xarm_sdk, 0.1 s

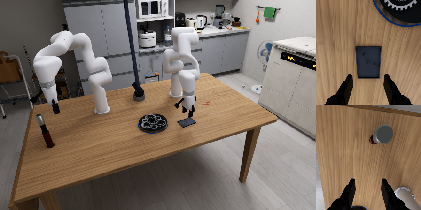R 368 -606 270, 0 0 -100, -99 -12 0, 55. L 481 212 89, 1 0 -100, -99 -11 -1, 64. Camera 1560 -420 902, -80 30 -52, 37 93 -3
right.set_servo_cartesian([367.7, -605.9, 270.0, -179.9, 0.1, -83.2])
right.set_gripper_position(525)
left.set_servo_cartesian([481.1, 211.5, 89.4, -179.7, -0.1, -83.5])
left.set_gripper_position(616)

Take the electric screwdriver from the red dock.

right.set_servo_cartesian([360.8, -657.3, 282.0, -179.9, -0.2, -83.2])
left.set_servo_cartesian([481.1, 211.4, 89.3, -179.7, -0.1, -83.4])
